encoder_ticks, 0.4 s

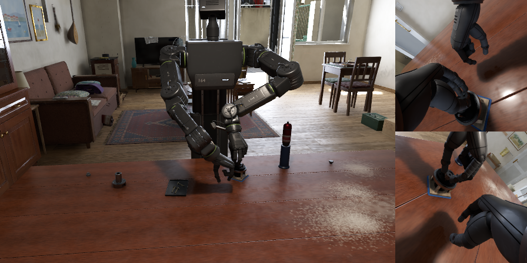R joints 62 3 -65 26 96 -71 -90, 590 -27 47, 0 0 -100, -17 99 0, 15, tips 12 20 104, 13 59 105, 5 37 62, -8 34 55, -18 33 50. L joints 82 18 -118 102 35 -73 115, 499 31 72, 1 -1 -100, -98 -18 -1, 12, tips 12 -27 104, 20 -52 105, 5 -52 105, -9 -35 50, -18 -35 45. Torso joints 747. Base. Camera 1563 -198 582, -94 7 -33, 8 100 -1
2758,2081,1305,2346,3143,1243,1022,15,12,20,104,13,59,105,5,37,62,-8,34,55,-18,33,50,2979,2255,704,3205,2449,1216,3358,12,12,-27,104,20,-52,105,5,-52,105,-9,-35,50,-18,-35,45,747,0,0,2048

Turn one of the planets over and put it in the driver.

2759,2081,1305,2346,3144,1243,1022,15,12,20,104,13,59,105,5,37,62,-8,33,54,-18,34,49,2965,2292,706,3235,2385,1254,3407,0,12,-34,103,19,-48,104,5,-49,104,-9,-35,50,-18,-34,45,747,0,0,2048
